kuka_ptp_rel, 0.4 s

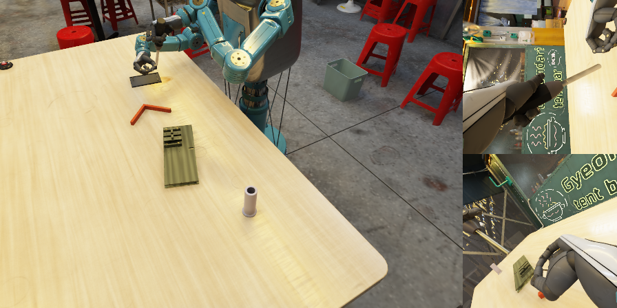R joints 34 7 -9 81 83 -68 15, 538 -17 148, -34 92 -19, 94 34 -3, 0, tips 18 39 106, 20 51 108, 7 45 63. L joints 78 29 -61 129 11 -103 18, 550 133 320, 61 47 -64, -76 58 -30, 0, tips 68 -95 78, 21 -31 72, 5 -29 62. Torso joints 255. Base. Camera 839 1181 833, -36 -61 -71, -87 50 1

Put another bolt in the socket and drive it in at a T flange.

L: PTP_REL {A1 -0.22, A2 11.27, A3 -0.83, A4 -0.46, A5 5.95, A6 15.41, A7 -12.65}
